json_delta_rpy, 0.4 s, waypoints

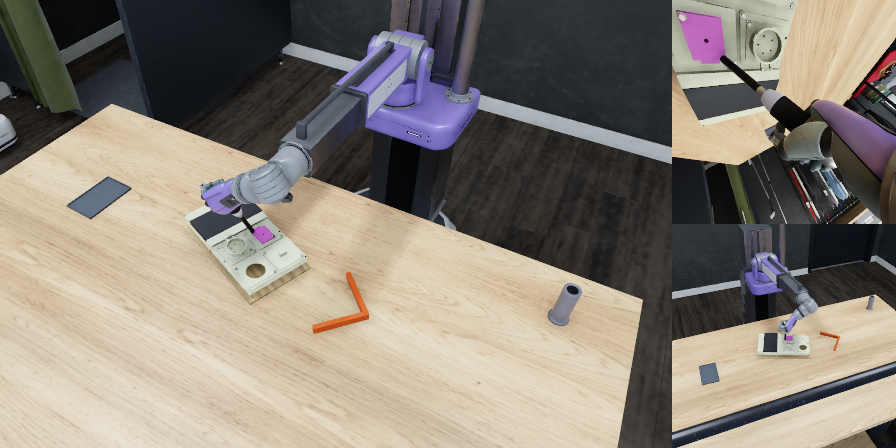R 719 -150 190, -57 -79 -20, 69 -34 -64, 0, tips 36 65 102, 19 31 74, 5 29 74, -8 26 70, -18 29 64. Base. Camera 1409 559 1021, -61 -35 -71, -50 87 1

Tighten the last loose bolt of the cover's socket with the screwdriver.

{"arm": {"position": {"x": 7.3, "y": -2.3, "z": -1.0}, "rotation": {"roll": 1.0, "pitch": 3.1, "yaw": 0.0}, "thumb": {"thumb_x": -2.3, "thumb_y": 3.5, "thumb_z": -1.7}, "index": {"index_x": 0.8, "index_y": 0.1, "index_z": -16.9}, "middle": {"middle_x": 0.0, "middle_y": -0.1, "middle_z": -0.1}, "ring": {"ring_x": -0.1, "ring_y": -0.3, "ring_z": -1.4}, "little": {"little_x": 3.9, "little_y": 0.1, "little_z": -1.8}}}
